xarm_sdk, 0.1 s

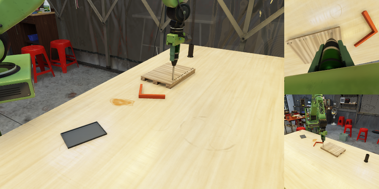R 865 -26 151, -1 0 -100, -88 -47 1, 37. Base. Camera 241 -951 506, 38 81 -45, 90 -43 0
arm.set_servo_cartesian([864.8, -25.7, 150.7, 179.7, 0.4, -61.7])
arm.set_gripper_position(304)
base.move(0.0, 0.0, 0.0)

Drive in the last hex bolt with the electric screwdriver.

arm.set_servo_cartesian([864.9, -25.7, 147.7, 179.6, 0.4, -61.7])
arm.set_gripper_position(0)
base.move(0.1, 0.1, 0.0)
